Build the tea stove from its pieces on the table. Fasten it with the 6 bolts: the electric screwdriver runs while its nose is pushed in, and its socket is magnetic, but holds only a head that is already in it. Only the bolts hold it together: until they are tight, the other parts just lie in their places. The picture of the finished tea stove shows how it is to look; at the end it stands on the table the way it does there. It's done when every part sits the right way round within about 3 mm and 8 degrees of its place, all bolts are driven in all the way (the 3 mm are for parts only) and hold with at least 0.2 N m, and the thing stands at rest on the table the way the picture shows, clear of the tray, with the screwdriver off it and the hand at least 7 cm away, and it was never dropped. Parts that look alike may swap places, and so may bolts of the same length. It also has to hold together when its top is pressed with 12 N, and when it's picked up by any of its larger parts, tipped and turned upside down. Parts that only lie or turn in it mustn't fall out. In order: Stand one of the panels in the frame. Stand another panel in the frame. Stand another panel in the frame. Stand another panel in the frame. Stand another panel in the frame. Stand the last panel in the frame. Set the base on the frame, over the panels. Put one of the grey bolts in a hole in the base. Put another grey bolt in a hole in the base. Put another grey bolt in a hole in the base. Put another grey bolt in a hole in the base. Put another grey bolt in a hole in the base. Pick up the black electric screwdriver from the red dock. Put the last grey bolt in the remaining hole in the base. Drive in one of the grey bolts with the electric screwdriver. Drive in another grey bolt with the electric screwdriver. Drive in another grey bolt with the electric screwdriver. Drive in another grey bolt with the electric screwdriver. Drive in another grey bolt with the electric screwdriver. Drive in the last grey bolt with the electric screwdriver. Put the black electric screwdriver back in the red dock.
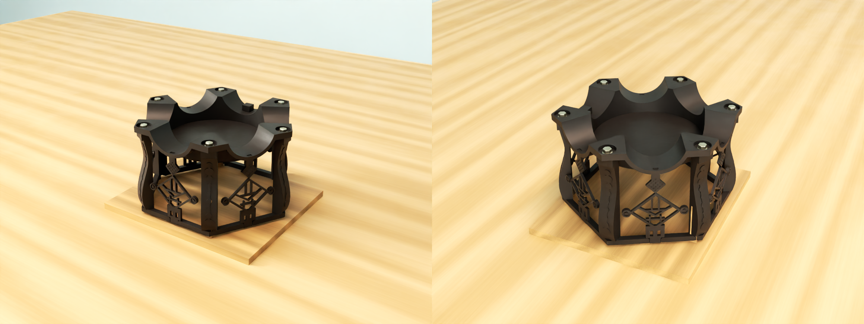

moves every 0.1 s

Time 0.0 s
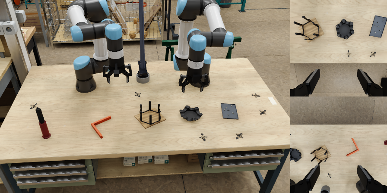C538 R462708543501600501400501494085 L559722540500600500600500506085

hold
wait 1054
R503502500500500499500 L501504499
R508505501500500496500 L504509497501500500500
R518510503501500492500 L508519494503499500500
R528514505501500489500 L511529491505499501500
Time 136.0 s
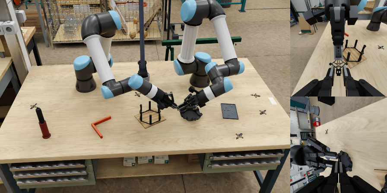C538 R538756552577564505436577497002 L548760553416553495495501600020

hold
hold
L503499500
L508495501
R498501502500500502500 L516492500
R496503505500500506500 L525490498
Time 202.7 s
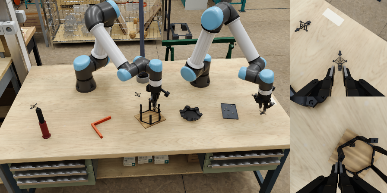C538 R511780586498600499452498412002 L682785581522596519564500423020

hold
R500502500
hold
R500502500
hold
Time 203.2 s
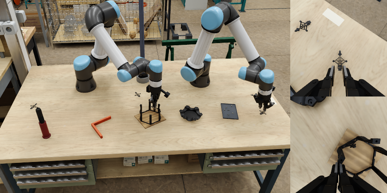C538 R511782586498600498452498412002 L682785581522596519564500423020

R499501500
hold
R499501500
hold
R499502500
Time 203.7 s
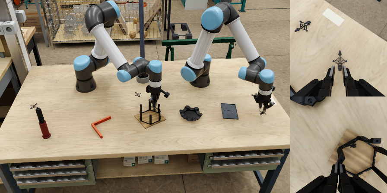C538 R511782586499600498452498412002 L682785581522596519564500423020

R499503500
R499503500
hold
hold
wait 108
R499502500500500500509
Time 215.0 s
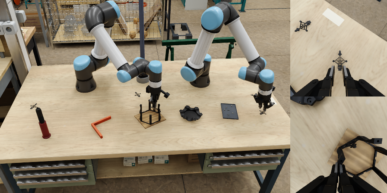C538 R511782586499600499452498412002 L682785581522596519564500423020

hold
L501503500
L502509499
L502514498500501500500
L502513498
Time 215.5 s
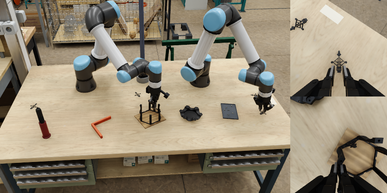C538 R511783586499600499452498412005 L682788581522596519563500423020

R500499500500500500506 L501510499
L500509500
R500497500 L500507500
R500493500 L500506500
R501485500 L500504500500500500490
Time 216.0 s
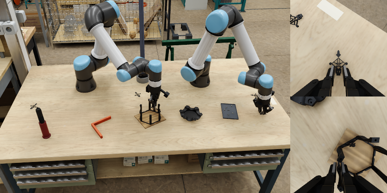C538 R511780586499600499452498412011 L683793580522596518563500422020

R501477501
R501470499
R503464494
R506466486500500501500
R511474475
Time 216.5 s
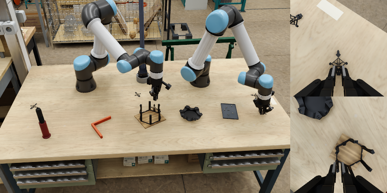C538 R513764581499600498452497412011 L683793580522596518563500422013

R513485470
R511489473
R508492480
R505495487
R503498493
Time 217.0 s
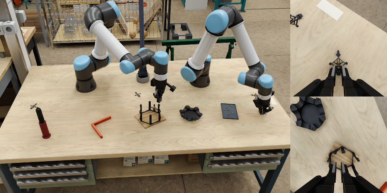C538 R518759570498600498452498412011 L683793580522596518563500422013

hold
hold
R500500500
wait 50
L500500500
L499494500
L494487499500498500500
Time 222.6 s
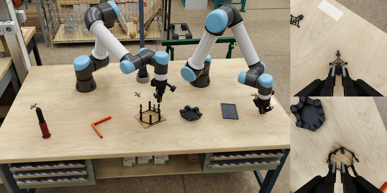C538 R518759570498600498452498412011 L682792581522596519563500422013

L481481497498491502500
L468480494496484505500
L457484492496478508500
L451489490496474510500
L450489490497472510500
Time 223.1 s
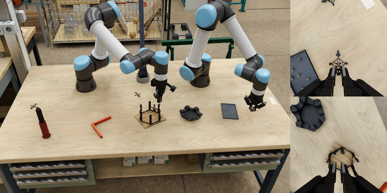C538 R518759570498600498452498412011 L661783576506598517587504451013

L451489489498472510500
L450490488499472510500
R500500499500501499507 L449492488500473511500
R501499498500502498500 L448491488501473511500
R502499497501505495500 L448490489502472511500
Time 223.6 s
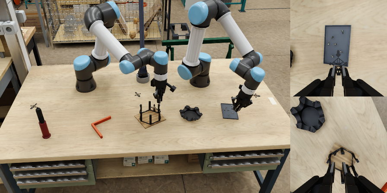C538 R518758569501600498450499414018 L634778570481597513598519500013

R503497495501509492500 L449489490504472511500
R504496493502512488500 L449490491505473512500
R505495491503515486500 L450490491506474512500
R506495490504517485500 L450489491507474512500
R506494489505517484500 L450489491509474512500
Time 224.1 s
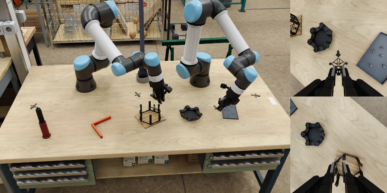C538 R521756565521598500432514428018 L609773566460591509584533544013

R505494490506517483500 L450489490510475513500
R505494490507516484500 L450490490510476513500
R506493489508516484500 L449490489512475513500
R506493490510515484500 L450490489513476513500
R506494490511515484500 L449490489514477514500
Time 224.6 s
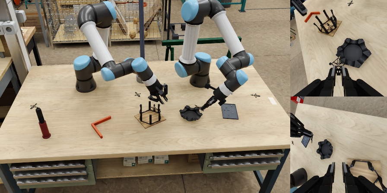C538 R524752560548587503422544455018 L582767560439579504547532582013

R506494489511515484500 L449490490514478514500
R505495489512514484500 L451490490515480514500
R506495490512513485500 L454490489515482514500
R507498491512511486500 L458490490515483513500
R508499492510509488500 L465491492513486511500
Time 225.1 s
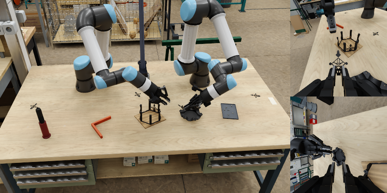C538 R527749554573569505432573490018 L554761555421561498505509599013

R510502494508506491500 L473494494509490509500
R512505495504503495500 L483497495506494506500
R513508496 L491498496504496504500
R514510499 L496499498
R514511501
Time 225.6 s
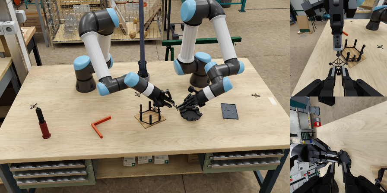C538 R533752552577564505436577496018 L548760553416555497496501600013

R512511502
R510510501 L500500500
R507506501
R504503501
hold
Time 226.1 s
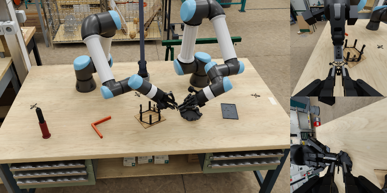C538 R538757553577564505436577496018 L548760553416555496496501600013

hold
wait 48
R500500500500500500493
R500499500
R500499499500500500482
hold
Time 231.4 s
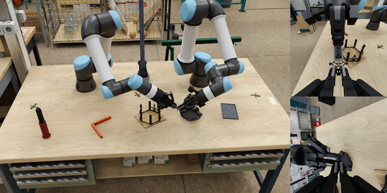C538 R538756552577564505436577496002 L548760553416555496496501600013

hold
hold
hold
hold
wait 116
L500500500500500500515
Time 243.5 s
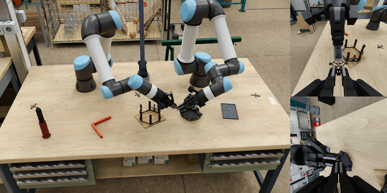C538 R538756552577564505436577496002 L548760553416555496496501600013

L500500500500500500507
hold
L499500500
hold
L500500500
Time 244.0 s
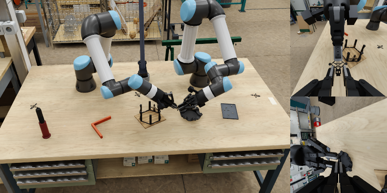C538 R538756552577564505436577496002 L547760553416555496496501600020

L502499500
L506496501
R499499501500500501500 L513493502
R494496503500500503500 L522489503
R487491505500500506500 L531488507500500499500
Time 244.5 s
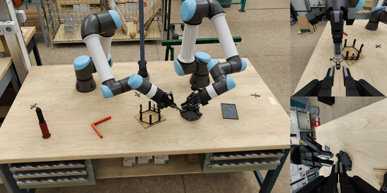C538 R537756553576565505435576496002 L553757554416555496496501600020

R476486508500501510500 L538493512500501497500
R466483512500501515500 L541499517499502494500
R458485514500500518500 L542504520499503493500
R454489515500500519500 L542507523500503493500
R451494516500500520500 L542509525500503493500
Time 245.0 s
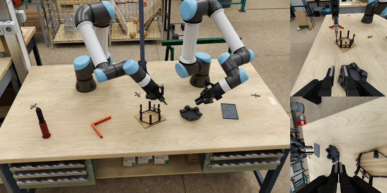C538 R518748559558582504418558497002 L575756563421562497499503600020

R451499517500500520500 L542509525500503493500
R451504517500500520500 L543509525499503492500
R453512516499501521500 L544508524500503492500
R458522514499501521500 L545509524500504492500
R464531512499501520500 L546510525500504492500
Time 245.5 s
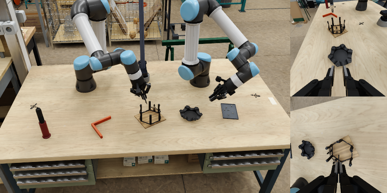C538 R493753568526597502403526497002 L599761576430571499504506600020

R473537508500501518500 L545510525500503493500
R482538506500500516500 L545510524500503492500
R491535505499500512500 L545510524500504492500
R499530503499500507500 L544510524501504492500
R505526502 L543510524501503493500
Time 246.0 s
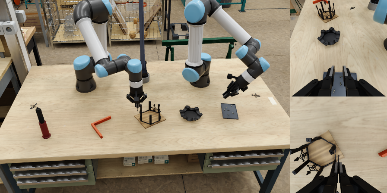C538 R485772571502600502400502498002 L623766590439579501510506599020

R508522502 L542509524500503493500
R506515501 L543509525500503492500
R504509500 L544509525500503492500
L544509525500503493500
L543509525501504493500
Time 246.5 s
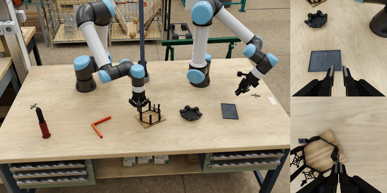C538 R487779572501600502400501498002 L647771603449586503515506599020

L543508525501504492500
L544508524501503492500
L544508524500503492500
L544508524500503493500
L544508524501503493500
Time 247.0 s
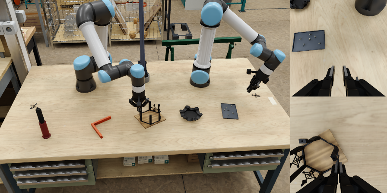C538 R487779572502600502400502498002 L670775616461592505521504598020

L543508523501504493500
L542508522501504493500
L536511519501503493500
L525516514
L514518508500501497500
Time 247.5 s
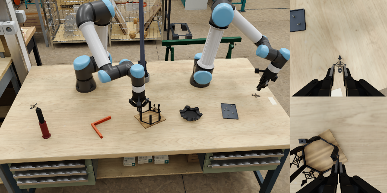C538 R487779572502600502400502498002 L690780627470595508527501596020

L507515503
L503509500
hold
hold
hold
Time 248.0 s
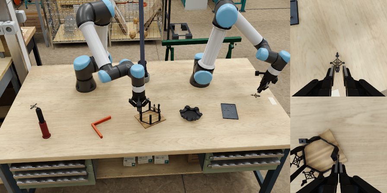C538 R487779572502600502400502498002 L692785628472596508527500596020

hold
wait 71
R501501500
R502502500499500500500
R502502500
R502502500
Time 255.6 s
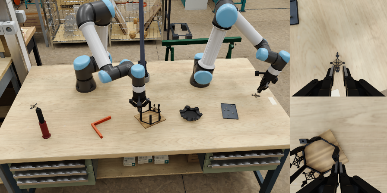C538 R488780572502600501400502498002 L692785628472596508527500596020

R501503500
R500503501
R500503501
R500502500
R500502500
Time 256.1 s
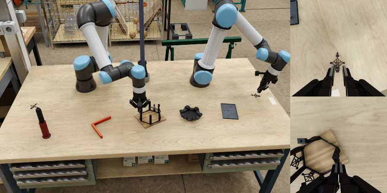C538 R488781572501600501400501498002 L692785628472596508527500596020

R500502500
R500502500
R500501500
R500501500
hold
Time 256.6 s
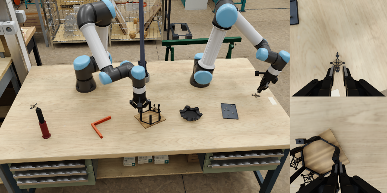C538 R488782572502600501400502498002 L692785628472596508527500596020

R500501500
R500501500
R500502500
R500502500
R500500500
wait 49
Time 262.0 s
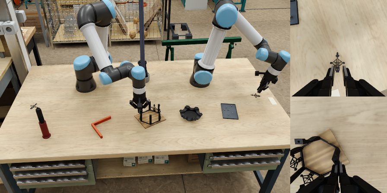C538 R488782572502600501400502498002 L692785628472596508527500596020

hold
hold
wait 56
R500500500500500500509
hold
hold
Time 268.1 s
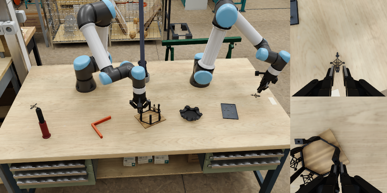C538 R488782572502600501400502498005 L692785628472596508527500596020

L501504499
L502510498
L502514497
R500500500500500500506 L501514498
L501511499
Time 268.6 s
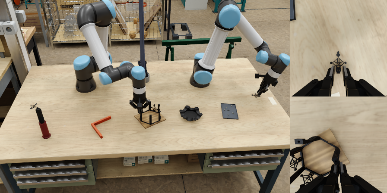C538 R488782572502600501400502498012 L693790627472596508527500596020

L500509499
R500496500 L500506499
R500490500 L500505500500500500490
R500481499
R500474499
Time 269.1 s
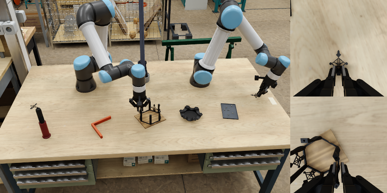C538 R488779572502600501400502498011 L693793626472596508527500596013

R503468498 L500502500
R507463496
R516468491 L500502500500500500497
R526479486 L500502500500500500506
R529487485
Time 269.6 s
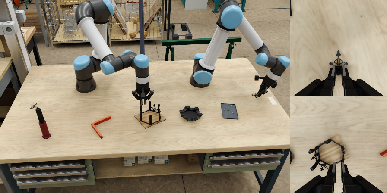C538 R494763569502600500400502498011 L693793626472596508527500596013

R525490487
R518493491
R511497495
R505498497
R501500499
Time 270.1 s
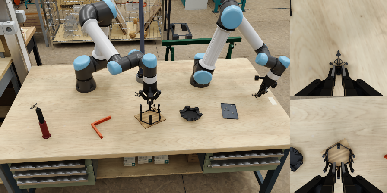C538 R504758563501600501400501498011 L693793626472596508527500596013

hold
hold
R500500500
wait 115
L500501500
L499495500
L496488499
L485482493500499501500
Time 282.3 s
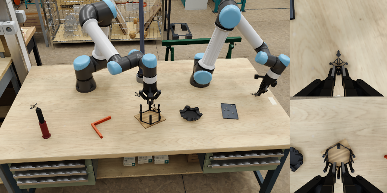C538 R504758563501600501400501498011 L691790626472596508527500596013

L472481486500498504500
L462485481500497506500
L457491478500497507500
L454493477500497507500
L454492476500497507500
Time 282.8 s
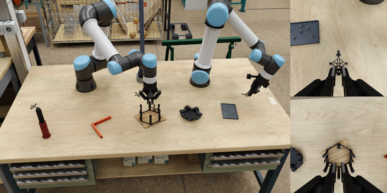C538 R504758563501600501400501498011 L669783615462592506521502598013

L454492476500497507500
L453491476500497508500
L453490476500497508500
L454491475500496507500
L454492475499496507500
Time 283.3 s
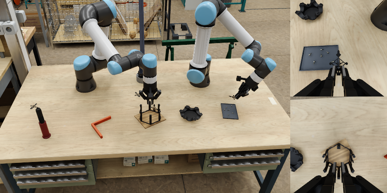C538 R504758563501600501400501498011 L646779603452587505516503599013

L454492477499497508500
L453492477500497508500
R500500500500500499507 L452491476500497507500
R502499499500500498500 L452490475500497507500
R504498497500500496500 L453490475500497508500
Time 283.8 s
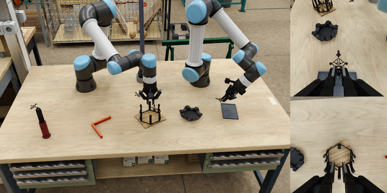C538 R504758563503600501400503498018 L621774590442581503511504599013

R509497496501500491500 L454490476500496508500
R513496495501499487500 L454490477500496508500
R516494492501499483500 L454491477500497508500
R517492490501499481500 L455491477500497508500
R518492491501499479500 L456490477500497507500
